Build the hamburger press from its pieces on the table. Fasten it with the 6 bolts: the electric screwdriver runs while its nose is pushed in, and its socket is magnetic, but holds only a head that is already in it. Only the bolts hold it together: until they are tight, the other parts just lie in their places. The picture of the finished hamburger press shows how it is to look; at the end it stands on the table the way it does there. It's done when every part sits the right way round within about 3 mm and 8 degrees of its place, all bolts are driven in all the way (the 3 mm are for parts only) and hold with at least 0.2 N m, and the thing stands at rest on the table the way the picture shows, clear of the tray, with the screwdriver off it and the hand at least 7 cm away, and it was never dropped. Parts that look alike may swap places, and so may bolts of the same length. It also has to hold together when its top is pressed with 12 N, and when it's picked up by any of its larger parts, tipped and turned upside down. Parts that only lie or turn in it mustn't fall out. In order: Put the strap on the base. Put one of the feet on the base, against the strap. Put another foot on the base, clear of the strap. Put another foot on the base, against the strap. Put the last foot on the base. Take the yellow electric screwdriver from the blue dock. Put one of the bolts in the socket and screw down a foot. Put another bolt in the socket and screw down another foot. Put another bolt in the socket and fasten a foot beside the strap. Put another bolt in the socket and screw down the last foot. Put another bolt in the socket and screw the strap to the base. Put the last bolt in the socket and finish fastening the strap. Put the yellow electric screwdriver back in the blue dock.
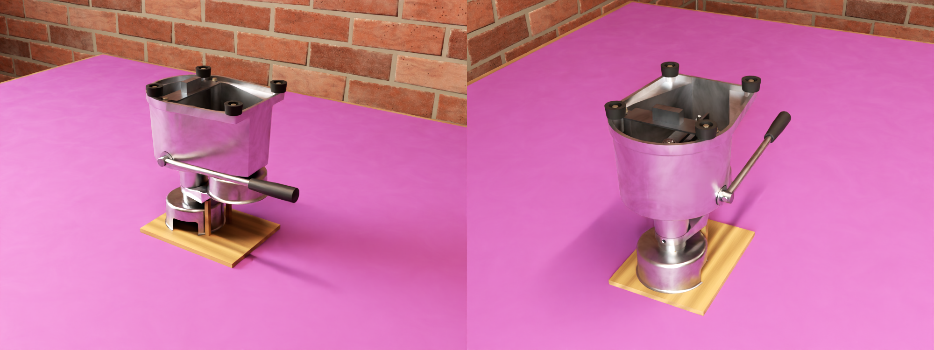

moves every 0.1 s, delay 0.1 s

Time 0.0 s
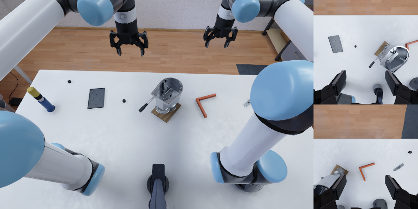C557 R576637423501600499600499496085 L474619389500600500600501496086

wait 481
R503500498500499500460 L496502500500500500460
R510500494500497500460 L490505501500500500460
R520501490500495500466 L485515502500500500460
R530505486500491500500 L482529502
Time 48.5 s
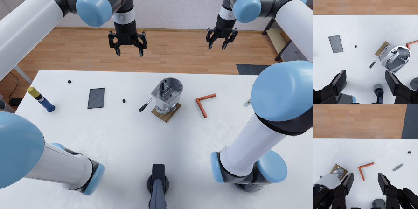C557 R579637421501600499600499499042 L472621389500600500600500496086

R536510483500489500500 L481540501500500500460
R538517481500488500500 L483546500501500500480
R537522482500489500500 L486548500
R536526482500490499500 L488551500
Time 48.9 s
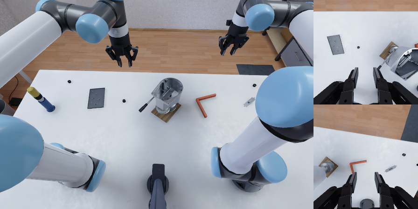C557 R592641415500600499599500513042 L465636390500600500600500496034

R535528482500491499500 L489551500
R533531483500491499500 L489550500
R531532484500491499500 L489549500
R530533484500492499500 L489551500
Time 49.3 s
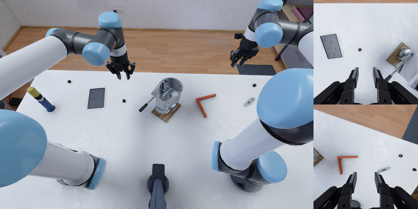C557 R609655406500600499596501529042 L459661390500600500600500496035

R529534485500493499500 L490550501
R528536485500493499500 L490551502
R528536486500492499500 L491550502
R528535487500491499500 L492547501
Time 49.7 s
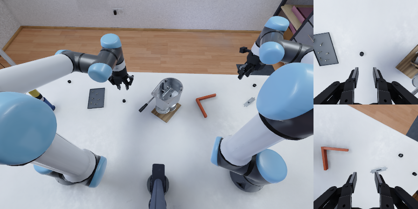C557 R621670399500600499592501540042 L455683390500600500600500496035

R529536486500491500500 L493539500
R529537486500491500500 L493529500
R528536486500491499500 L495516500
R526534486500491499500 L498506500
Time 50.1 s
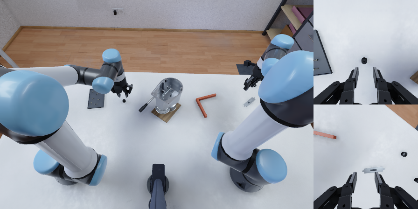C557 R634686393499600499585502552042 L451698391500600500600500496035

R522528489501493499500
R515520492501495499500
R509511496
hold
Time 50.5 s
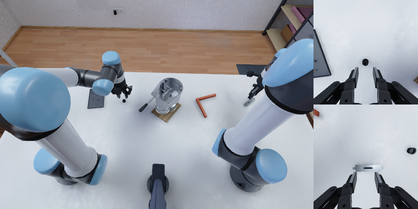C557 R642697389499600499580501560042 L451698390500600501600500496035

R501500500
hold
hold
hold
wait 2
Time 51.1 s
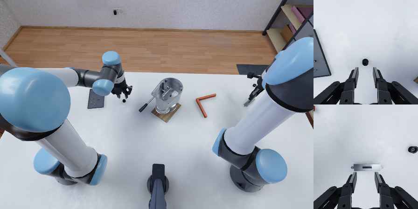C557 R643697389500600499580500560042 L451698390500600501600500496035

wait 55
R500501500 L500501501
R501506500 L500507501
R503511500 L500513501
R504516500 L499516501
R503517499 L499514502
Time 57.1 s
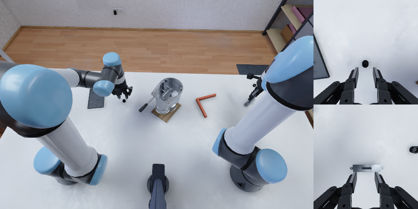C557 R643701389500600499580500560042 L451702391500600501600500496035

R501514499 L499511501
R500510500 L500507500500500500500
R500508501 L500506499
R500508500 L500506499
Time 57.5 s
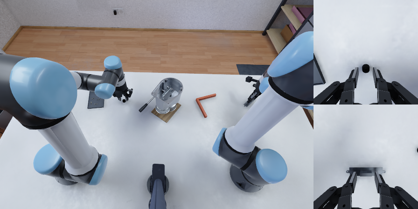C557 R644706389500600499580500560042 L451706391500600500600500496035

hold
R500501500
L500500500
R500500500500499500460 L500500500500500500479
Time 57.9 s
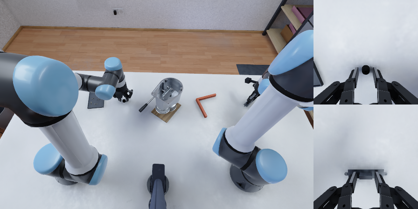C557 R644708389500600499580500560042 L451708391500600500600500496035

R500500500499499500460
R500500500500500500460
hold
hold
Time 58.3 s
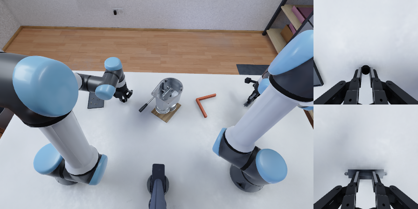C557 R644708389500600499579500561028 L451708391499600500600501496018

L500500500500500500493
L500500500500500500504
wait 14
R500497500
R499489500
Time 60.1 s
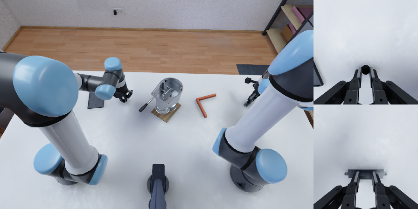C557 R644708389500600499579500561028 L451708391500600500600500496018

R496480500500498500500
R486474500499494500500
R475472500499489500500
R466472499500485500500
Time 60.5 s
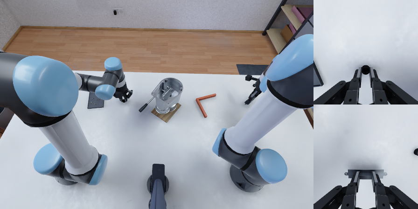C557 R640699389500600499576500566028 L451708391500600500600500496018

R460474497500483500500
R457474496500481500500
R457474497499481501500
R457474497499481501500
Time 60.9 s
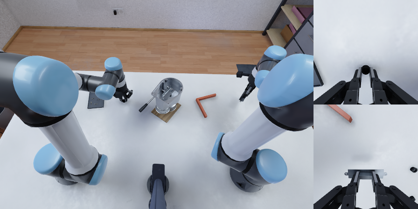C557 R622687387501600500556499583028 L451708391500600500600501496018

R458476497499481501500
R457474497500481501500
R457473497500482501500
R457473498500483501500
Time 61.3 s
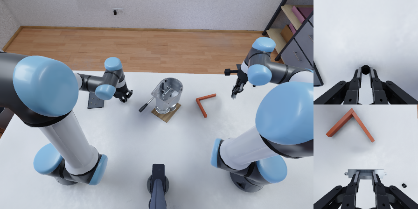C557 R606678386502600499533500594028 L451708391500600500600500496018

R456475498499483501500
R455475497499482501500
R454476497499482501500
R453479497500482501500
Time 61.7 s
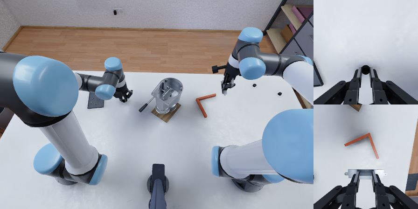C557 R585665385502600499504501600028 L451708391499600500600501496018

R452482497500481501500
R453484497499481501500
R455486499499481501500
R456488500500481501500
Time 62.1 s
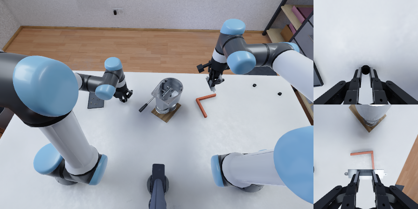C557 R565657384502600499476501597028 L451708391499600500600501496018

R455490500500481501500
R456492499500482501500
R457495498499482501500
R457498498499481501500
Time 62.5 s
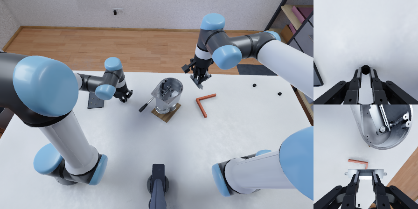C557 R546653383502600500450501587028 L451708391499600500600501496018

R458500497500481501500
R459501497500481501500
R463501498500483501500
R471503499500488501500
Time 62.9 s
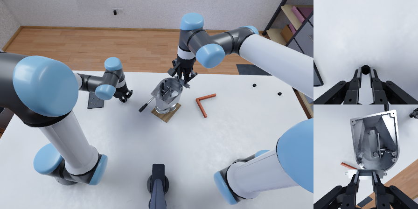C557 R528653382502600499428502569028 L451708391499600500600501496018

R481503499500492501500
R491501500
hold
R500500500
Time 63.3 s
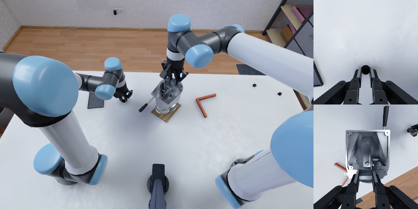C557 R521654382502600500421502562028 L451708391500600500600500496018

hold
hold
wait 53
R500502500
R498507500501500500500
